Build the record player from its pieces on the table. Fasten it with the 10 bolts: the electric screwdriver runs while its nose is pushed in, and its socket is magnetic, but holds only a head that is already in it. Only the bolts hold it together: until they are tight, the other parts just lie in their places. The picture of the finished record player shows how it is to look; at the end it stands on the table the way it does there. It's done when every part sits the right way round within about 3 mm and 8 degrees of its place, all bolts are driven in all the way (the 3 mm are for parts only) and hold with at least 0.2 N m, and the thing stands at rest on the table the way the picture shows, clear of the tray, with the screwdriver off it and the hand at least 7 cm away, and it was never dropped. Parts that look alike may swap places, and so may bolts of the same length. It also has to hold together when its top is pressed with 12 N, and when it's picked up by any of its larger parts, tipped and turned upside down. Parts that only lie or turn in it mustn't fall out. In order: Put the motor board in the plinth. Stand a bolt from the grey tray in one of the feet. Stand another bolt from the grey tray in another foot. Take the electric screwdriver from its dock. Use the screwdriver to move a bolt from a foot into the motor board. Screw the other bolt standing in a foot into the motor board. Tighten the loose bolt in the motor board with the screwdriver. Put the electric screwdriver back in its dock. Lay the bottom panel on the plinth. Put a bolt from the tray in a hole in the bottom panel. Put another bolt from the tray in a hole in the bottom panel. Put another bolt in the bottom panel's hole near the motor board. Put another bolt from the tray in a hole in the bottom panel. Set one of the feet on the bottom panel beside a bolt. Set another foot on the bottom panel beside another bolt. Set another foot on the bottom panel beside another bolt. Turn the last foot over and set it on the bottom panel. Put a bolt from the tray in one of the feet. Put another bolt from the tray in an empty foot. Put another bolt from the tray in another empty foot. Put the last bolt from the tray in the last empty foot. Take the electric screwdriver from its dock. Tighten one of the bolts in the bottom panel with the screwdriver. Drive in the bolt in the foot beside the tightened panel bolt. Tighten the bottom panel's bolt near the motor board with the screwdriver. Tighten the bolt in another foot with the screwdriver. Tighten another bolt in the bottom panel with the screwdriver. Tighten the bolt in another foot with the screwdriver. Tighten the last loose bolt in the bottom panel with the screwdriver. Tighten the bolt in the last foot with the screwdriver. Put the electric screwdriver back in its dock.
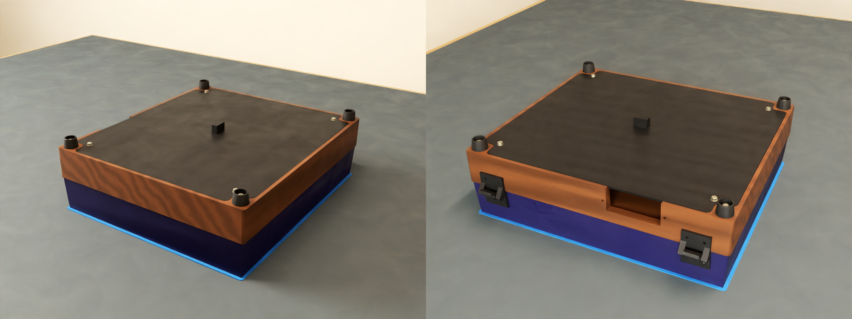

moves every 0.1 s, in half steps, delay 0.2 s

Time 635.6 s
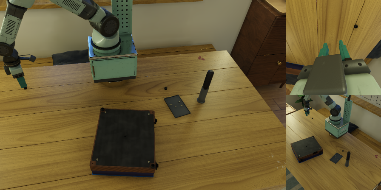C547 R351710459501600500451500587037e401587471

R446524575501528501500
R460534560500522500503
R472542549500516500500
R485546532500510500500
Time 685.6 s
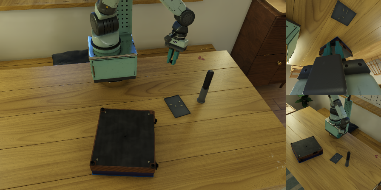C547 R539676467483595475584501446016e484570477

R470482417445520541500
R466490423448520541500
R463500426451518544500
R462510424452518545500
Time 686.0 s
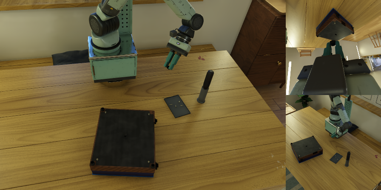C547 R533671451455573448576500435016e495575478

R464518433456516541500e574580466
R468524443462514539500
R474526459473510530500e555566486
R481526469480508523500e549552504
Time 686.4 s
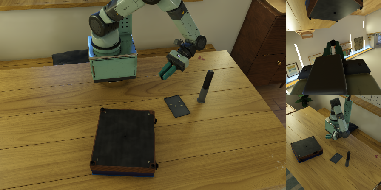C547 R525673436431537438567500426016e510588473

R484526476485506519500e543544513
R486530478488506516500e542546514
R488532484489504512500
R490536485491504511500e532546506
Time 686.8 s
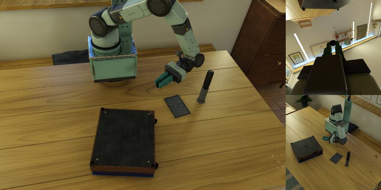C547 R521679430423516439562501422016e521600472

R492538488492504509500e535546512
R495538491494502508500
R498540494497502505500
R498540494497502503500
